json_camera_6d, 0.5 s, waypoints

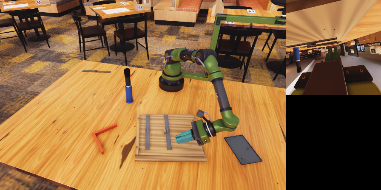R 159 194 816, -86 39 33, -3 61 -79, 6. Camera 720, -2 -80 -60
{"arm": {"position": [0.159, 0.194, 0.816], "rotation": [0.507, 0.690, 0.517, -0.026, 0.612, -0.791], "gripper": 0.006}}

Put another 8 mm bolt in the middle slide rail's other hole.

{"arm": {"position": [0.125, 0.208, 0.832], "rotation": [0.386, 0.734, 0.558, -0.029, 0.615, -0.788], "gripper": 0.000}}
